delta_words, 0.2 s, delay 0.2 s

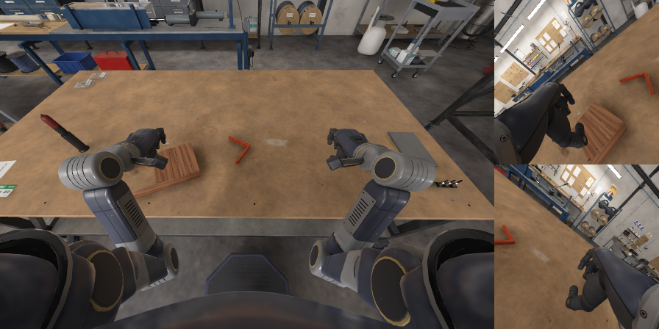R 266 415 343, -2 94 34, 0 -34 94, 22, tips 17 21 107, 17 73 108, 6 44 74, -10 40 66, -21 39 60. L -274 412 344, -1 94 34, 0 34 -94, 26, tips 16 -18 107, 16 -75 108, 6 -43 74, -10 -40 66, -21 -40 59. Base. Head 0 55. Camera 668, -1 82 57, 100 1 0

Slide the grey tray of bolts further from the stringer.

R left 5 up 1 away 1 tipaway 0 open 1t500500500m500500500r500500500l500500499 L left 5 down 2 away 1 tipaway 0 open 1t500500500i500500500m500500500r500500499l500500500 B519596500
